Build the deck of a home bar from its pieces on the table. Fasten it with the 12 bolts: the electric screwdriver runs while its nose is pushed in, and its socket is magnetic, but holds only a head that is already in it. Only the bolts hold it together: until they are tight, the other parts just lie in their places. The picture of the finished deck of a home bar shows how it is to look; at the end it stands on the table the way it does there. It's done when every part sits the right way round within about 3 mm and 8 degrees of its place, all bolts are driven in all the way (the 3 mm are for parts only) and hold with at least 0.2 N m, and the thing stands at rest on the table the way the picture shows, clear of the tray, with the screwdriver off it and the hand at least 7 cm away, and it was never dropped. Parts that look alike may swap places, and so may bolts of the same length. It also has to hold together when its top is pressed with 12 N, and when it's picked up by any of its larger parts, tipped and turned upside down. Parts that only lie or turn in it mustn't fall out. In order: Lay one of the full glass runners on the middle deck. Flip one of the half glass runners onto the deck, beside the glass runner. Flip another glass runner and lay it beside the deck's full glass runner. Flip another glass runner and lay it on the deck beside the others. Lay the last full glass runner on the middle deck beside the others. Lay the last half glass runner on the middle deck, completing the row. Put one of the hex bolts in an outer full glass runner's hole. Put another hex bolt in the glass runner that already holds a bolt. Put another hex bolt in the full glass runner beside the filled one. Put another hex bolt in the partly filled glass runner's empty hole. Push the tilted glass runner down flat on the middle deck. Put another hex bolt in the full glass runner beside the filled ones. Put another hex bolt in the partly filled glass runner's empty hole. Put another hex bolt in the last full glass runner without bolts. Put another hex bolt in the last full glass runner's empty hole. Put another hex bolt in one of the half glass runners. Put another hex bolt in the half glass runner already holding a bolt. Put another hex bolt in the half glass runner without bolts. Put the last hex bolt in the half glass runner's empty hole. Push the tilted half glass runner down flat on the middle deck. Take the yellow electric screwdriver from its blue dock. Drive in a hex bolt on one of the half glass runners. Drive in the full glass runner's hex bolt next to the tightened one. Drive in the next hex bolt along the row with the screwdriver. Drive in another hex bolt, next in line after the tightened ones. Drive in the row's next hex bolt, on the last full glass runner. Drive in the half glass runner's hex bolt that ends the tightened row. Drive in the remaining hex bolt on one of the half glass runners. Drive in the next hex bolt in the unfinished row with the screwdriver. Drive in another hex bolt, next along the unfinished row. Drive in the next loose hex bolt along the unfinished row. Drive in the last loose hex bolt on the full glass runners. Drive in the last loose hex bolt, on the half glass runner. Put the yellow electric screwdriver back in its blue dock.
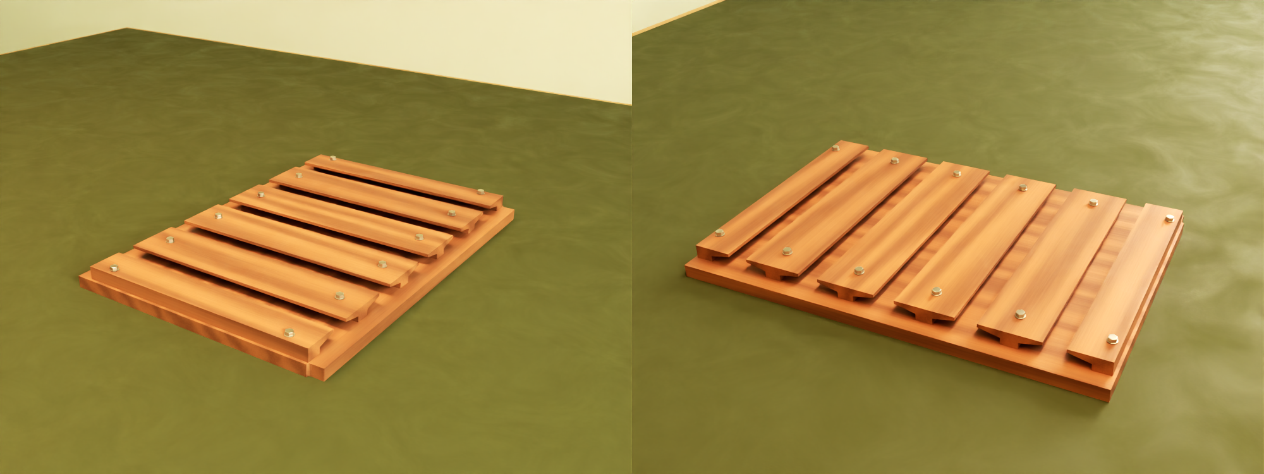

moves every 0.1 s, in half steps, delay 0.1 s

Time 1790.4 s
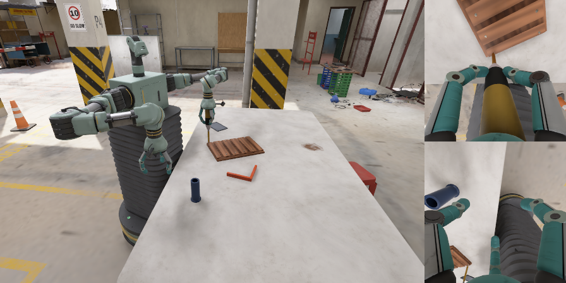C527 R445630446500600501415499553096t500444647i548528647m451528647e377572425 L496630568502600492542493410030t500523645i519490645m479486646e515572639

hold
Li463519471
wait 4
L498498502
L498500502
L498502502
hold
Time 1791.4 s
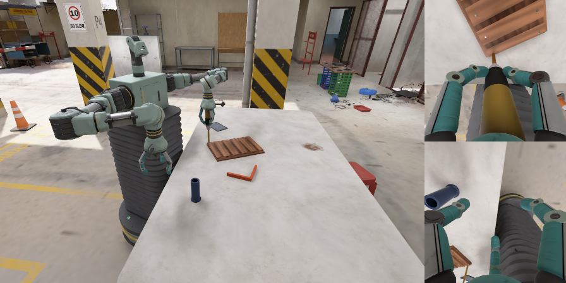C527 R445630446500600501415499553096t500444647i548528647m451528647e377572425 L496631568502600492542492410030t500523645i519490645m479486646e515572639

L498500500
hold
L500500498
L500500498
L498500496
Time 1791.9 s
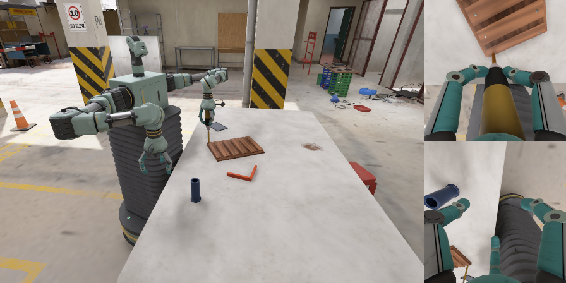C527 R445630446500600501415499553096t500444647i548528647m451528647e377572425 L496631567502600492542492410030t500523645i519490645m479486646e516572639

Lm538526468
L498498498
hold
L500500500
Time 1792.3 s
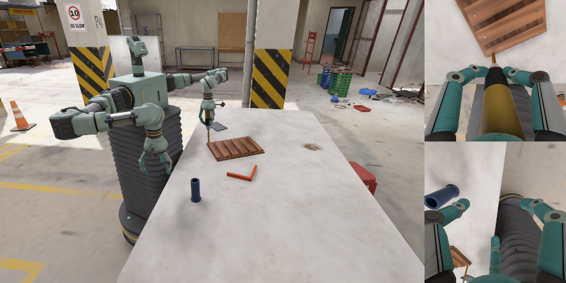C527 R445630446500600501415499553096t500444647i548528647m451528647e377572425 L496631567502600493542493410030t500523645i519490645m479486646e516572638

L500502500
L498504500500500500500
L498506500i463519471
L498506500502500500500
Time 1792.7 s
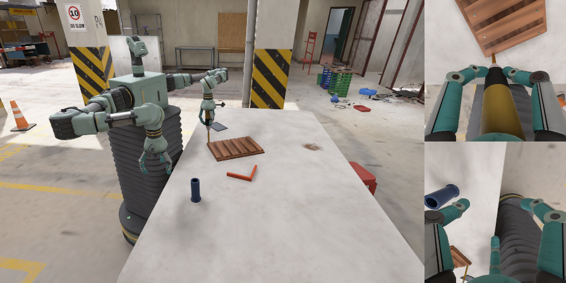C527 R445630446500600501415499553096t500444647i548528647m451528647e377572425 L496631567502600493542493410030t500523645i519490645m479486646e516573638

L498506500
L498506502502500502500
L498506502
L498506504
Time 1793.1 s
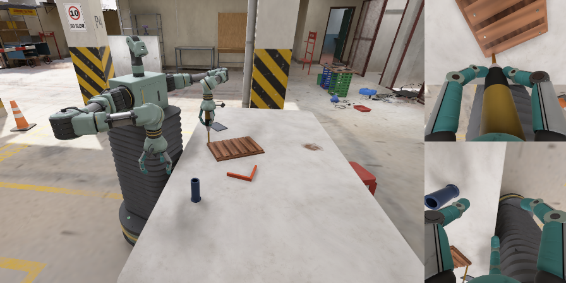C527 R445630446500600501415499553096t500444647i548528647m451528647e377572425 L496632567501600494542494409030t500523645i519490645m479486646e516573637

L498506504m537527468
L498506504
L498508504
hold
